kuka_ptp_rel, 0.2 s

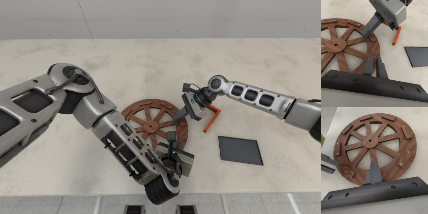R joints 53 35 -78 78 105 -59 -78, 435 -63 39, -16 65 -74, 97 23 0, 0. L joints 71 -3 -132 113 6 -88 -58, 318 -66 52, 72 -30 -63, -38 -92 0, 11. Torso joints 437. Base. Head 0 53. Camera 114 0 542, 60 0 -80, 0 -100 0

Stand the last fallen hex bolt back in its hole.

R: GRIP(0.3)
L: PTP_REL {A1 -0.61, A2 -0.33, A3 0.07, A4 -2.68, A5 0.03, A6 1.61, A7 -0.07}
